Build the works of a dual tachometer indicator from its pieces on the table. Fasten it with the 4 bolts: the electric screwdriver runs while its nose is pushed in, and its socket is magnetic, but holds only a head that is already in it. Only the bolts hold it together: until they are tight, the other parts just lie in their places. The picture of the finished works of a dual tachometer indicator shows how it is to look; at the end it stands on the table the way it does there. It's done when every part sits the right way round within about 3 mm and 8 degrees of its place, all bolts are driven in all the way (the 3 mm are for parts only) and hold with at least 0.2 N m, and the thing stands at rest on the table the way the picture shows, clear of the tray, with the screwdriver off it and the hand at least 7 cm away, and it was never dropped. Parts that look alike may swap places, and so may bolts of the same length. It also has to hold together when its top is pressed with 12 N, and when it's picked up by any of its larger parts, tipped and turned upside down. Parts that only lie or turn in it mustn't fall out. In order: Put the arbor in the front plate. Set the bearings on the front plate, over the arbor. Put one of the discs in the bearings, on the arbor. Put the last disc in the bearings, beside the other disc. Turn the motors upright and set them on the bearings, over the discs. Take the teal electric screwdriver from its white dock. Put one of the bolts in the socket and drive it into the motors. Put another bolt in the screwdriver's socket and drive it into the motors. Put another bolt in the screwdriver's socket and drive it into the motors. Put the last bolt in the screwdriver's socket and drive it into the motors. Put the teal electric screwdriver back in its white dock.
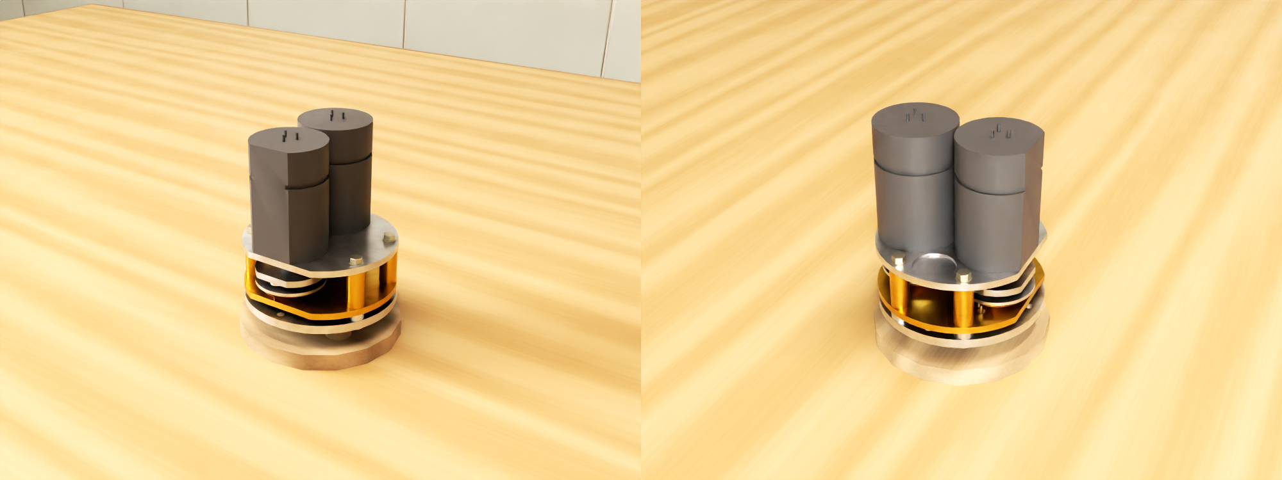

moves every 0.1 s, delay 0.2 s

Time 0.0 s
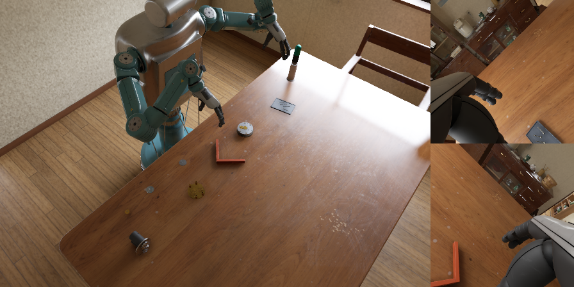C552 R498750480500600500575500434096t515488623i521606624m504606625e433736451 L570735566500600500425500566096t515512623i521394624m504394625e561739631

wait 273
Li499500500m500510500
Li497500500m500534493
Li495500500m501555471
Li495500500m502550457
Lm502528461
hold
Lm500502492
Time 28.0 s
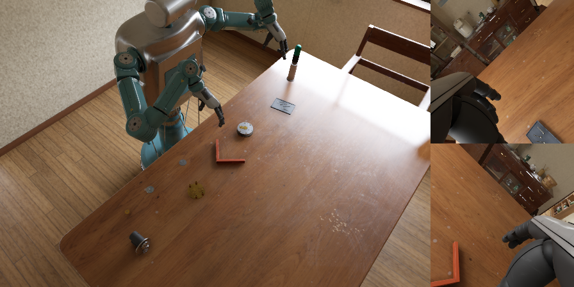C552 R498750480500600500575500434096t515488623i521606624m504606625e433736451 L570735566500600500425500566076t515512623i517395624m505448600e561739631

Lm500501494
hold
hold
B500497500
B501490500
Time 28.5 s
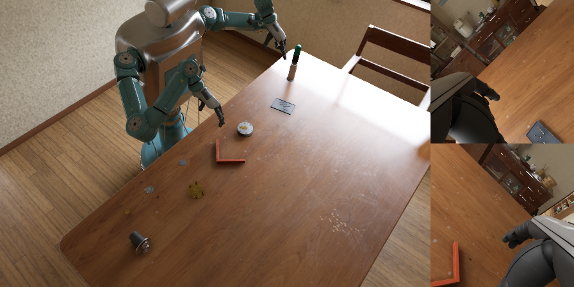C552 R498750480500600500575500434096t515488623i521606624m504606625e433736451 L570735566500600500425500566072t515512623i515395624m506457575e561739631

B502481500
B503471501
B504463501
B505455501
B505448501
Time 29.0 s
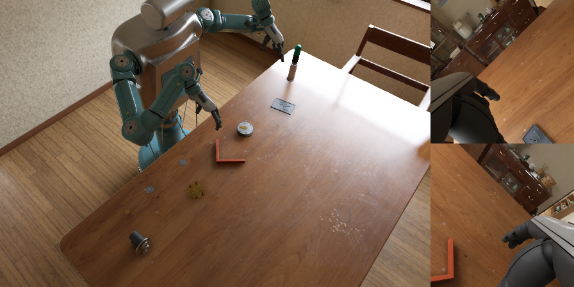C552 R492750473500600500575500434096t515488623i521606624m504606625e426736441 L565735558500600500425500566071t515512623i515395624m506457574e553739622

B506443501
B506438501
B507435501
B507433502
B507432502
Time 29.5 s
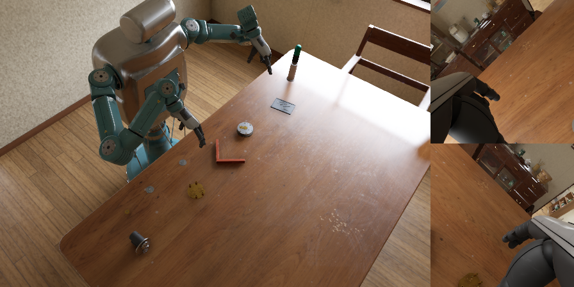C552 R477750451500600500575500434096t515488623i521606624m504606625e412736421 L549735537500600500425500566071t515512623i515395624m506457574e539739602

B507431501
B507433501
B507436501
B506440501
B506445501
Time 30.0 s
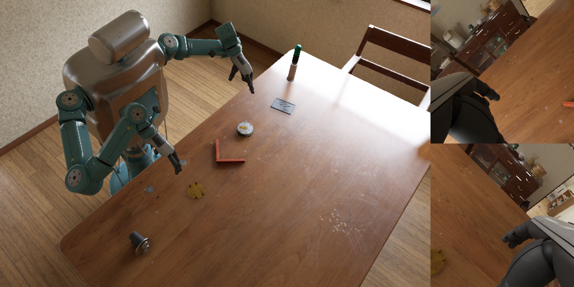C552 R454750418500600500576500434096t515488623i521606624m504606625e388736385 L525735504500600500424500565071t515512623i515395624m506457574e513739567

B505451501
B504458501
B503466501
B503475501
B502484500
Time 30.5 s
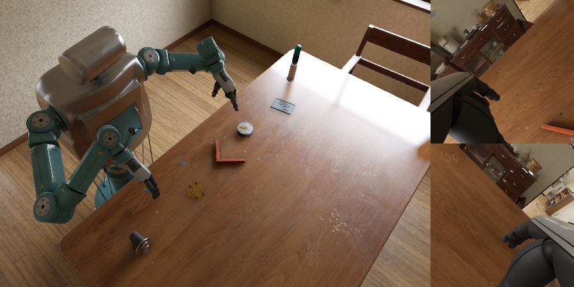C552 R438750396500600500576500435096t515488623i521606624m504606625e373736364 L509735482500600501424500565071t515512623i515395624m506457574e498739547

B501492500
hold
hold
hold
hold
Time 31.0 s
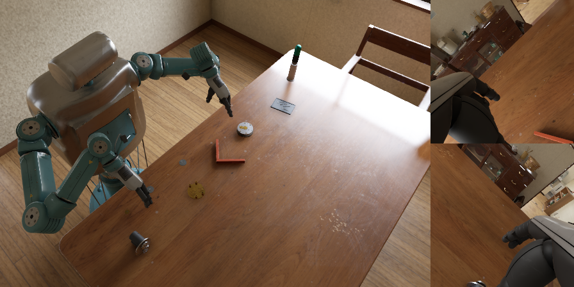C552 R435750391500600500576500435096t515488623i521606624m504606625e371736361 L506735478500600500424500565071t515512623i515395624m506457574e496739543

hold
hold
hold
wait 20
R499501497 L498501498t500495502i500511502
R496503493500499500500e488497496 L494504495500501500500t500489501i500516500e500499501
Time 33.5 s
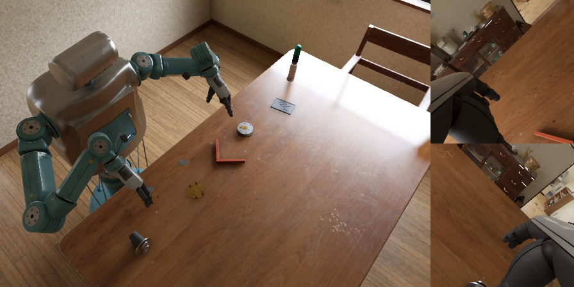C552 R435750391500600500576500435096t515488623i521606624m504606625e371736361 L506735478500600500424500565071t515512623i515395624m506457574e496739543

R492506485500497500500e474493491 L488509490500502500500t500489501i500516497e500497503
R487509476500496500500e459489488 L481513484500503500500t500489500i500512490e501494502
R483512468500495500500e449491490 L475517478500504500500t500491496i501511484e502492498
R481514461500494500500 L470520473500505500500t500489489i501511486e504491493
R479516458500494500500 L467524471499506500500t500487483i501510492e505491489
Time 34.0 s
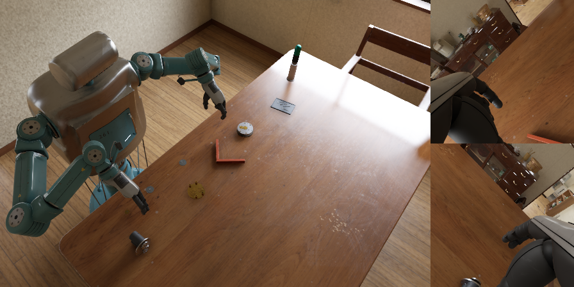C552 R430754381500600500579500439096t515488623i521606624m504606625e356733356 L499740471500600501427500568044t515497624i516418616m506457574e496736543

R477516457500494499500 L466526470499506501500t500490486i501510498e505492485
R476516458500493499500 L465526472500506501500t501489492i501505500e505497478
R476516458500493500500 L464526473500506500500t501490497i500504500
R476518458500493500500 L463529474499506500500t500499499i500502499
R477518457500494500500 L465530474499506501500t500495498i501509497m500500498e501511467
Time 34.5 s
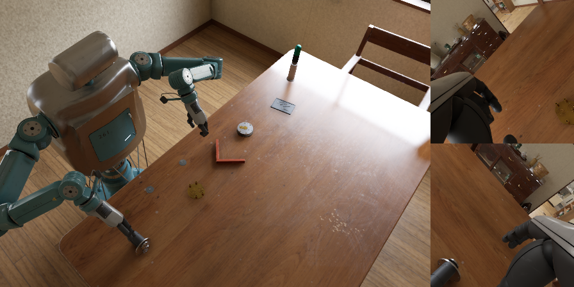C552 R419762360500600500586500449096t515488623i521606624m504606625e328732358 L481753456501600501434500575021t516479607i517430608m506457574e499735532

R477518457500494500500 L465529475500506500500t501489496i503515494m500500497
R478518457500493500500 L465527476500506500500t502484495i503515493m500500497
R480518459500494500500 L464528476500506500500t501500501i499493503m500500502e492518463
R482517465500495500500 L465529476500505500500m500500502
R485514473499496500500 L465529476500505500500m500500502
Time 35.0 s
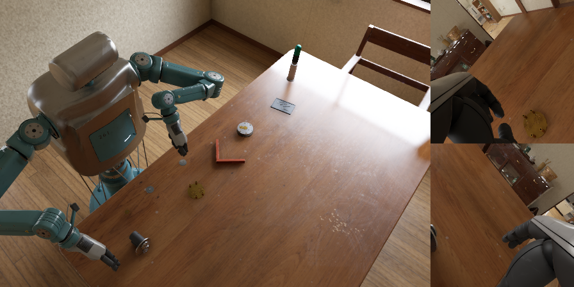C552 R407772337500600500591500459096t515488623i521606624m504606625e315730362 L463768443501600501442500582001t518467603i520444603m506457572e497743513

R489510481499497500500 L464528475499506501500m500499501
R494506489500498500500 L465527475499506501500
L466527476500506500500
L466528476500506500500e480514472
R500500501 L466528476499506500500
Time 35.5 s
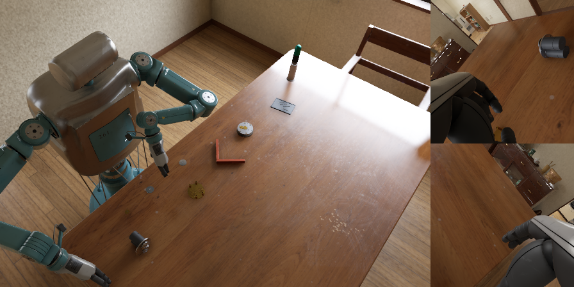C552 R403776328500600500593500464096t515488623i521606624m504606625e313729363 L445783430500600501451499587016t518475606i517431608m506456574e488753495

L466528476499505500500
L467528475499505500500
L467528474500506501500e476512477
L467528475500506501500
L468526477499506500500e473515483
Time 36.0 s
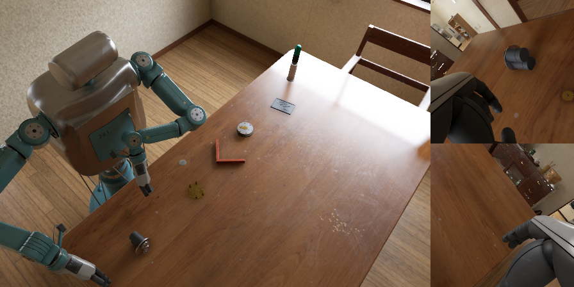C552 R403776329500600500593500464096t515488623i521606624m504606625e313729363 L427798417500600501460500592016t518475606i517431608m506456574e476760482

L471523479499505500500
L477519483499504500500
L484513488e483509495
L491507493500501501500
R500500500 L496503497
